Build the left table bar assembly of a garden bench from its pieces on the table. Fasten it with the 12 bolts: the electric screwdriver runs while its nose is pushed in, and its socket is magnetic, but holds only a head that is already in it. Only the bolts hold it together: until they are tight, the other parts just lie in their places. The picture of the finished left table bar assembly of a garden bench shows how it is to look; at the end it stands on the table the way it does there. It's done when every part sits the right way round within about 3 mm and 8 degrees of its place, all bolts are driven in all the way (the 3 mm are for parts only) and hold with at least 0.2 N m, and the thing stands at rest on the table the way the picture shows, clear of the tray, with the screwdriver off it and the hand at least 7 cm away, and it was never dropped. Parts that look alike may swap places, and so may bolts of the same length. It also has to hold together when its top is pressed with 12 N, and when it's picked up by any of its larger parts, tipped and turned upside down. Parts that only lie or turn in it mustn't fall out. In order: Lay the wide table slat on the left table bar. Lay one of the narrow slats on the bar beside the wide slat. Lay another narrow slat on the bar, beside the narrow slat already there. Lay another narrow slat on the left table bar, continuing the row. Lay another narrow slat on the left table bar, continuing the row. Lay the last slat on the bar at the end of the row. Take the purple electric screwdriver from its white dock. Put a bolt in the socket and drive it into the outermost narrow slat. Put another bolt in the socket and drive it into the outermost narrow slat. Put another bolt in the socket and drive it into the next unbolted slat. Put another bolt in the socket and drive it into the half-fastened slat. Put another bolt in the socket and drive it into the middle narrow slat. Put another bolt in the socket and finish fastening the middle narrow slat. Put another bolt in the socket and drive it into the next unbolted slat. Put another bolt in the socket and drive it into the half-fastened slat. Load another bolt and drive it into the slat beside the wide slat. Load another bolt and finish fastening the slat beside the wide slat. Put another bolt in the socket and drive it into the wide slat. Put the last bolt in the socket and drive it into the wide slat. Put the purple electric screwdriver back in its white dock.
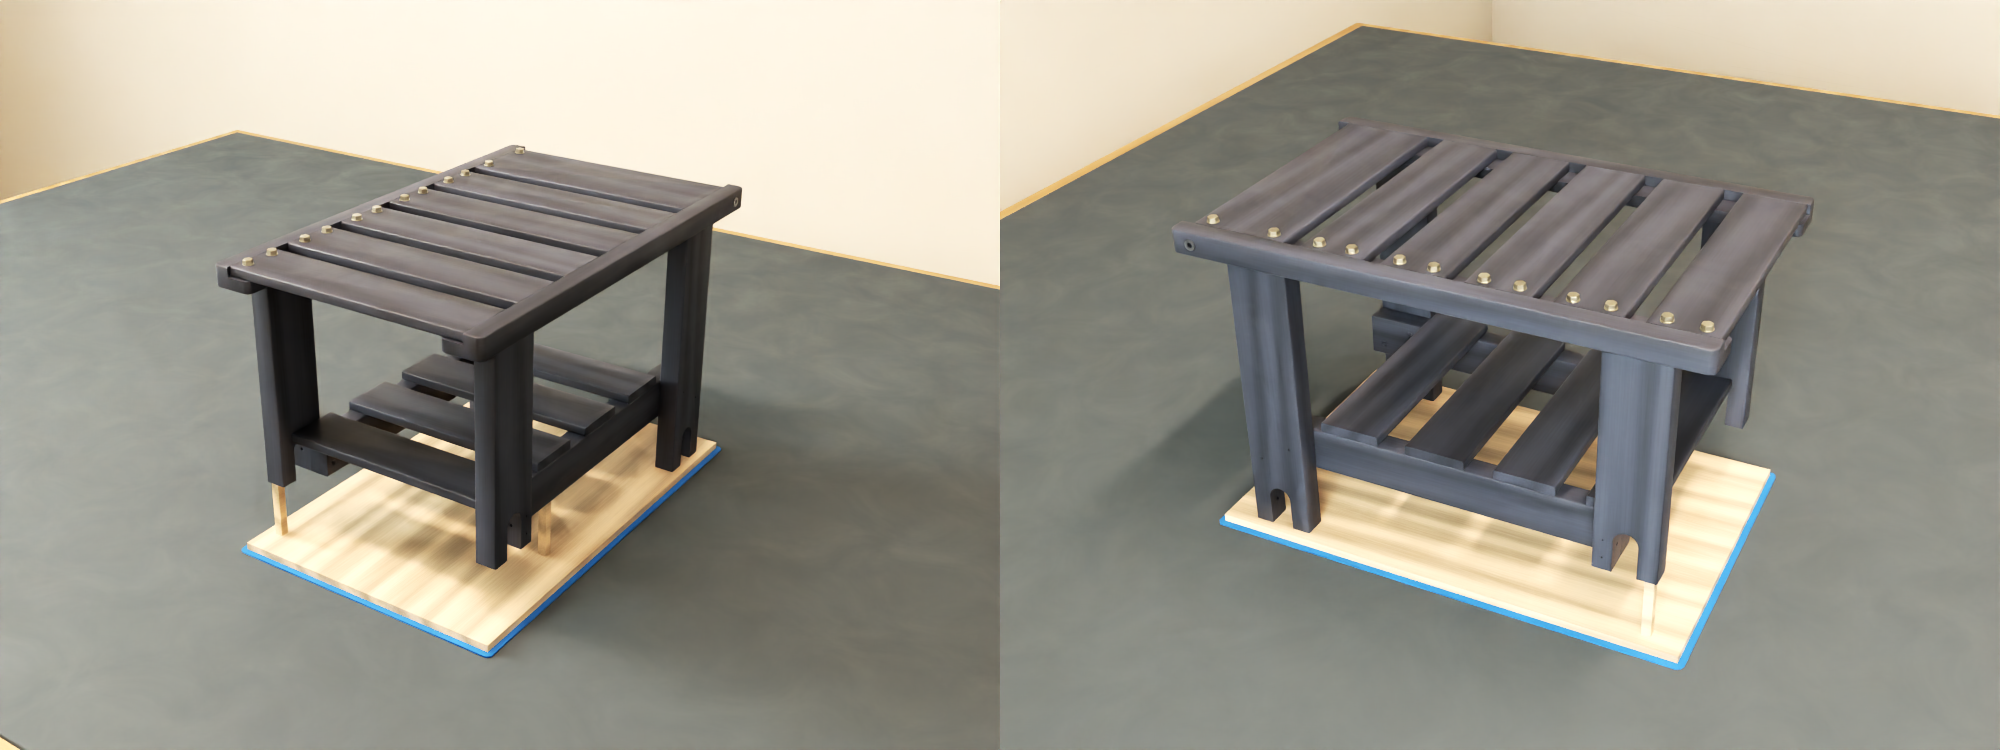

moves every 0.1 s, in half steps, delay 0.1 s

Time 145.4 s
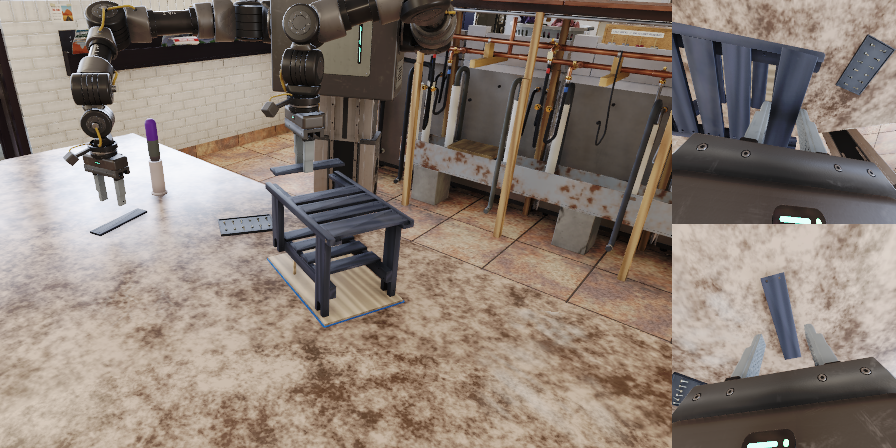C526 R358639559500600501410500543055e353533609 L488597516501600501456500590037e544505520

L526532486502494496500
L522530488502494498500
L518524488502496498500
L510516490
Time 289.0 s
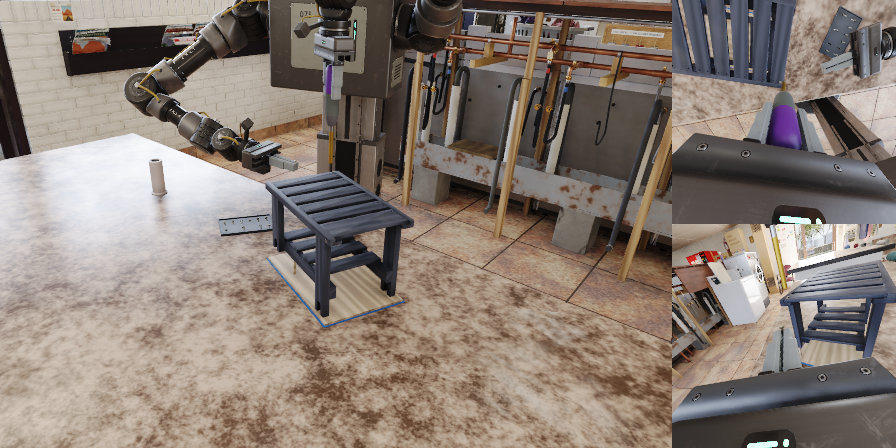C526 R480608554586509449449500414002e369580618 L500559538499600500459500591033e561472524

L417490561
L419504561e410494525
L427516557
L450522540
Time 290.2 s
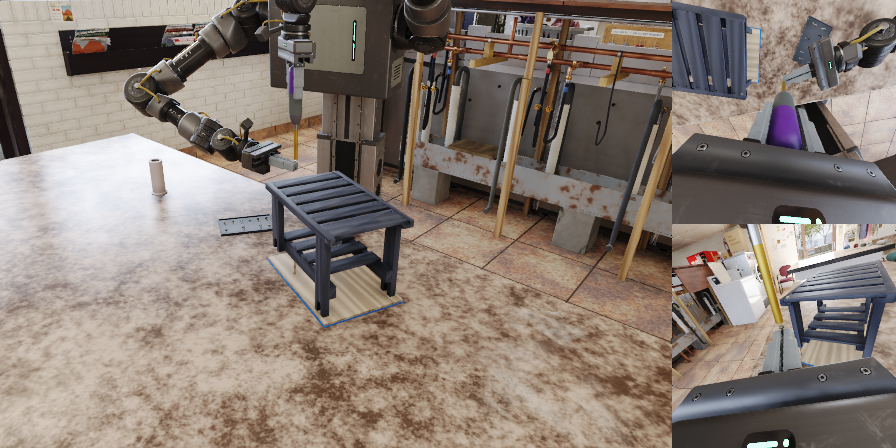C526 R480608554586508449449501414002e369580618 L480564554499600500459500591033e535473530

L500500502
L500500502
L498502502
L498504500
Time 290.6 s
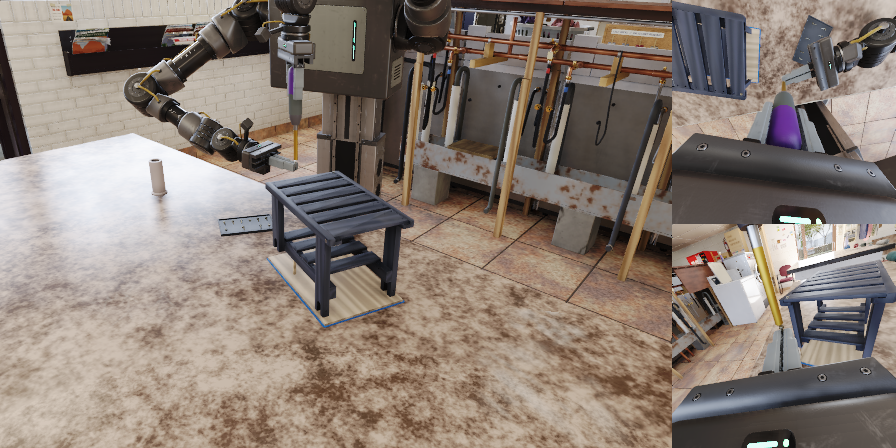C526 R480608554586508449449501414002e369580618 L480565554499600500459500591033e534474530

L500504500
L502506500
L502508500
L502510500
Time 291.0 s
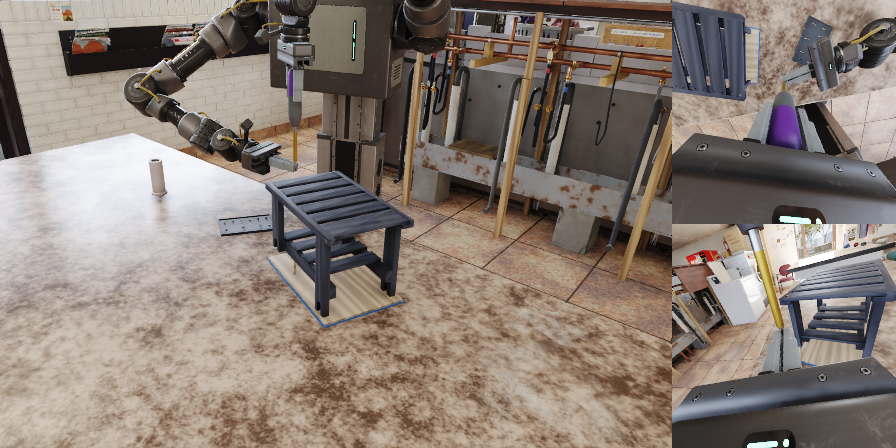C526 R480609554586509449449501414002e369580618 L479566554499600500459499591033e534474529

L502510500
L502510500
hold
L502504502
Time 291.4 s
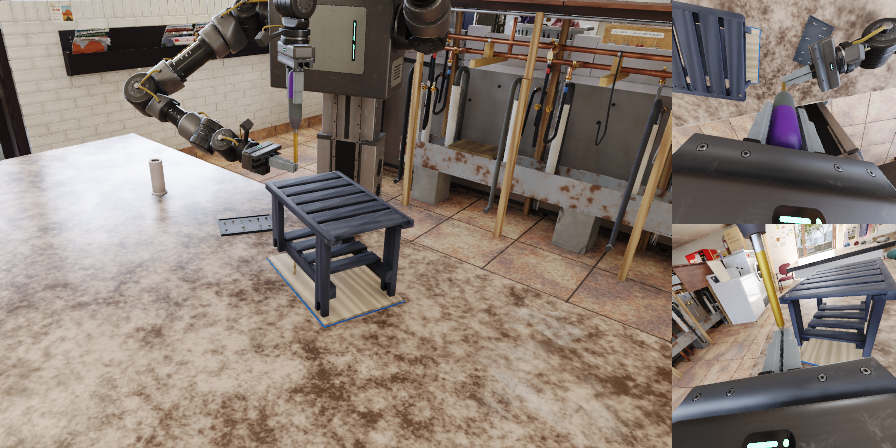C526 R480609554586509449449501414002e369580618 L479567554499600500459499591033e534475529

L504500500
L502498500
L502496500
hold
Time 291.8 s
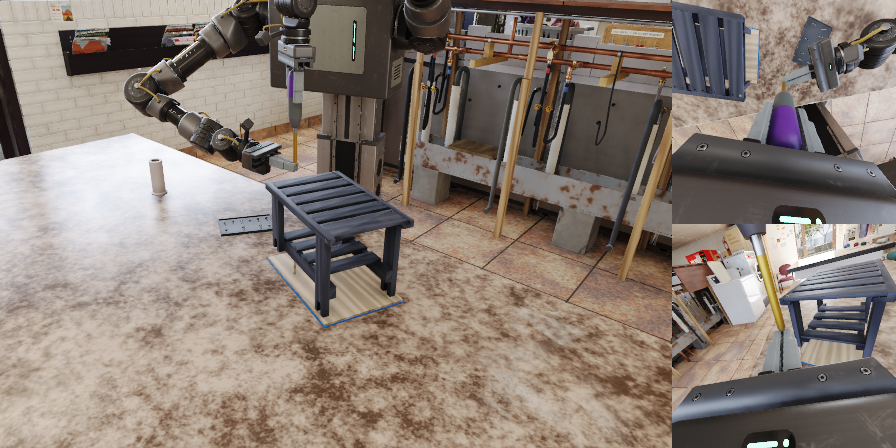C526 R480609554586509449449501414002e369580618 L479566554498600500459499591033e534475529

hold
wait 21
R500498500498500500514
R500498500498500500512
hold
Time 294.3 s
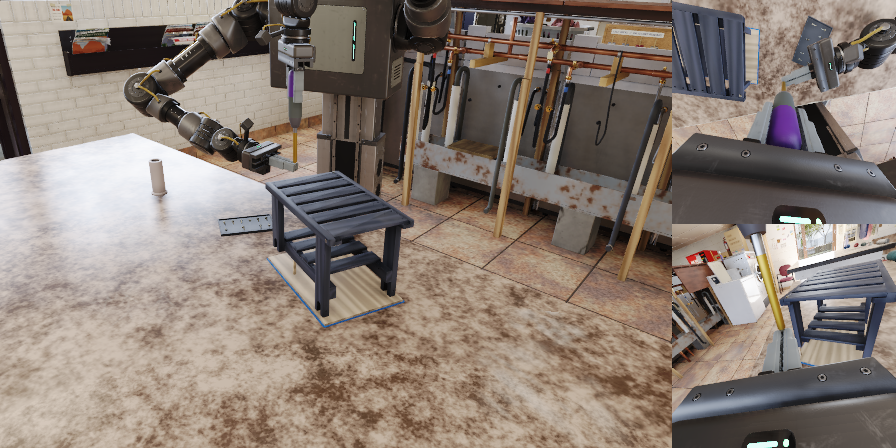C526 R480609554586509449449500414002e369580618 L480566554498600500459499591033e534475529

hold
hold
hold
R496502504502500500500 L500494502
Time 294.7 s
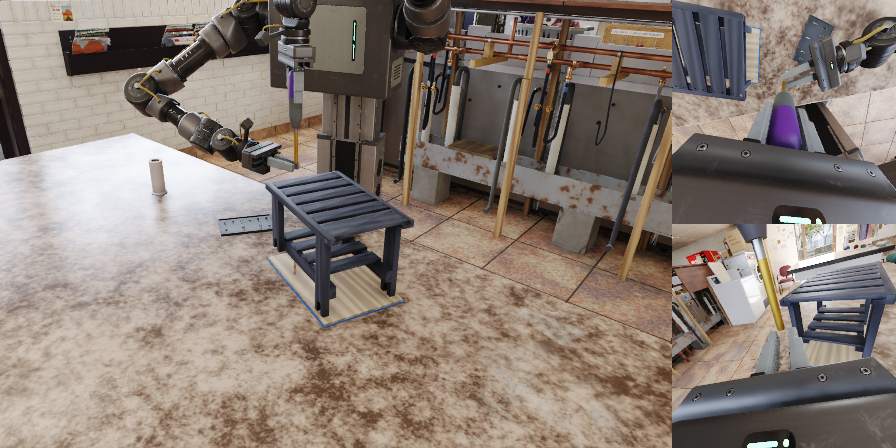C526 R480608554586508449449500414014e369580618 L480567554499600500459500591033e534475529

R486502510506500502500 L500490502
R470508518514500508500 L500484500
R454522524530504520500e462446510 L500476500
R444538527546506532496 L502470500
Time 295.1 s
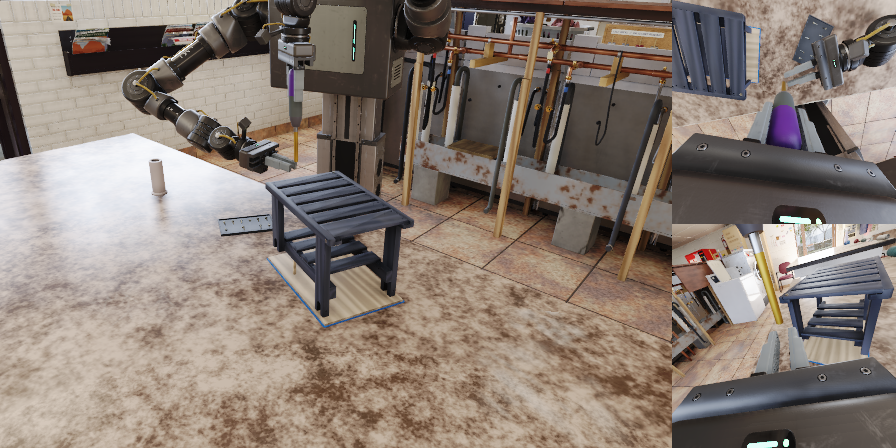C526 R476610556585515450449504414014e365575621 L480565554499600500459500591033e535473530

R444550529558510541500 L508468494
R444556529564514545500 L522470482
R448558526566520547500 L546476462
R448558522564524549500 L569480443e582488485
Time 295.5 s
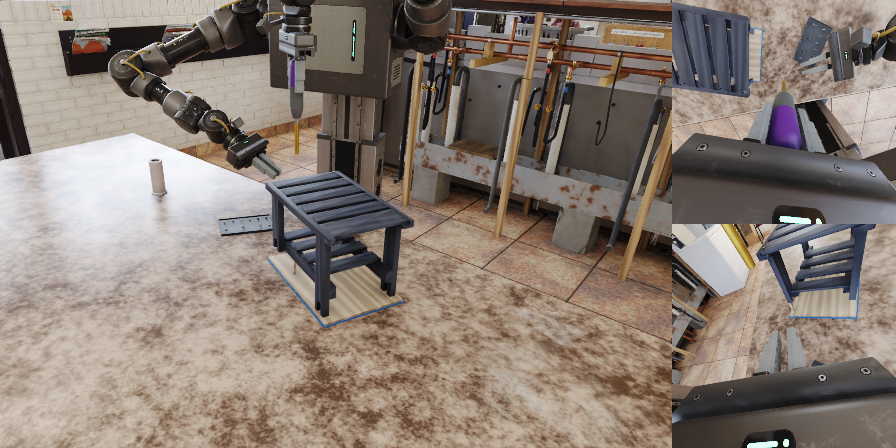C526 R465619562573554457439522424010e360561615 L482559552499600500459500591033e541471530

R448558524562526553500 L583486429
R448558526557528555500e561422361 L585492427
R448558526553532557500 L581500433
R450560524547534558500 L569508443
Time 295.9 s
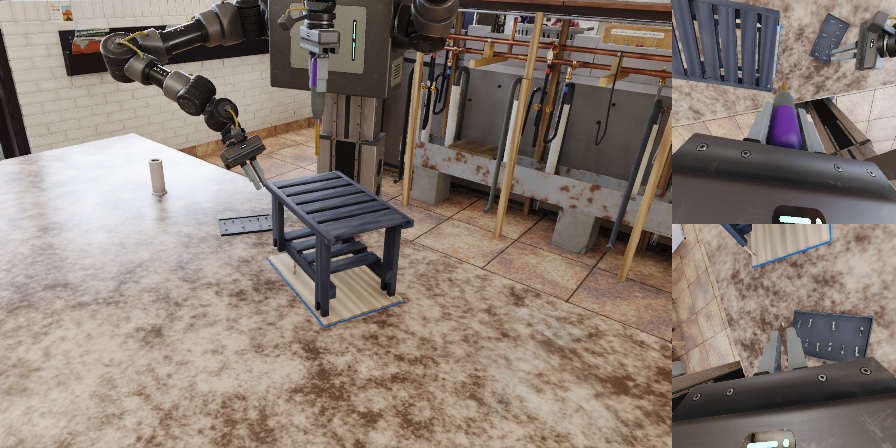C526 R455631567542587476419525447010e369547591 L497557538499600500459499591033e560471526

R454564522541534556500 L546516462
R464564518536530550500 L524522482
R476554512524520536500 L508516496
R490538506514512522500 L500508500
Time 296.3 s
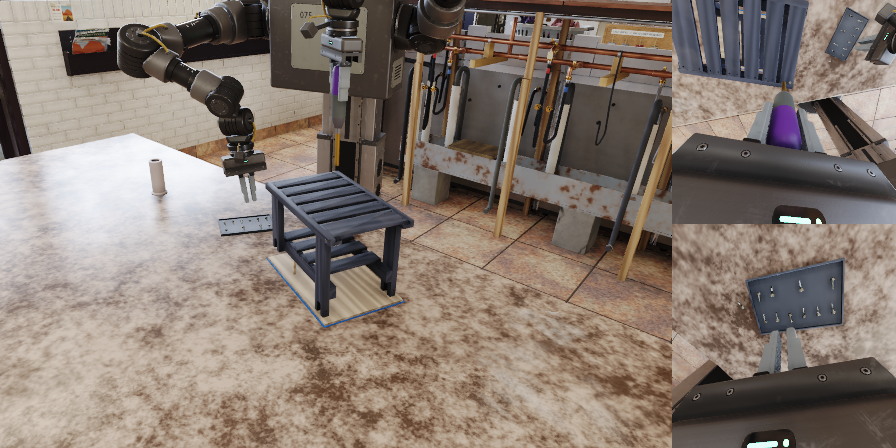C526 R446643571507600496404505471010e389545571 L506561531499600500459499591033e566475523

R496520504 L498502502
hold
L500500502
L500500502
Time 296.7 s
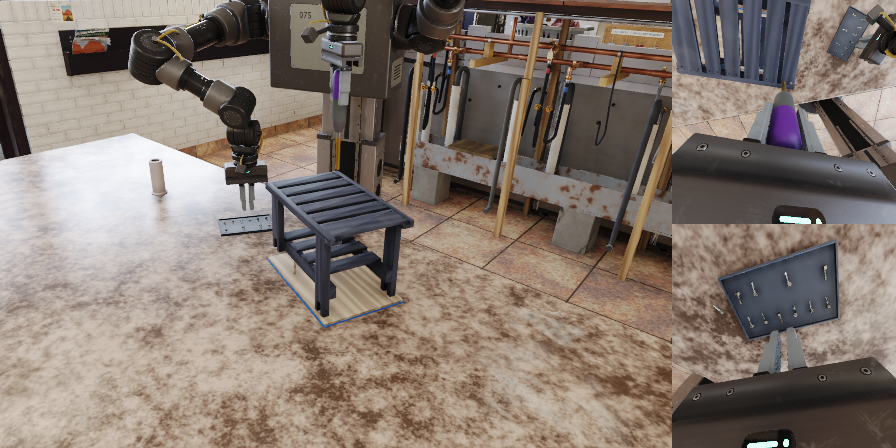C526 R445647571500600500403500474010e392546569 L506562531499600500459500591033e566475523

hold
L500500502
L500502502
L502502502
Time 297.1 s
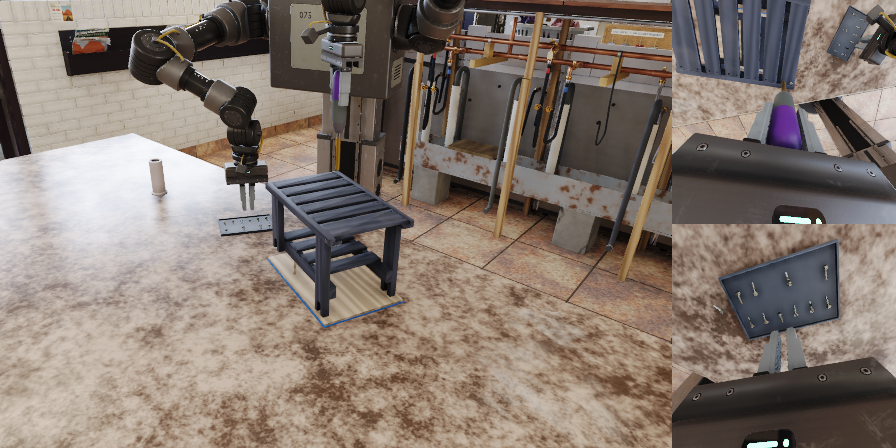C526 R446647571500600500403500474010e393546569 L506562531499600500459500591033e566475523

L502502502
L502504500
L500506500
L500506500
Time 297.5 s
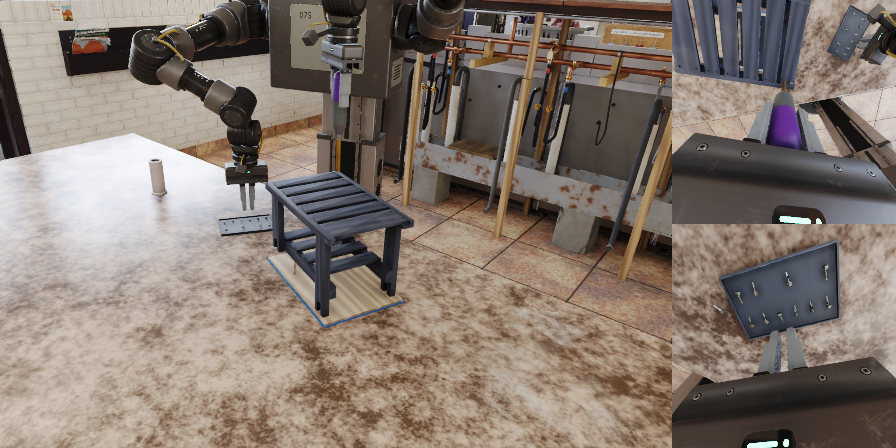C526 R446647571500600500403500474010e393546569 L506563531499600500459500591033e566476522

hold
hold
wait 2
L498498500
hold
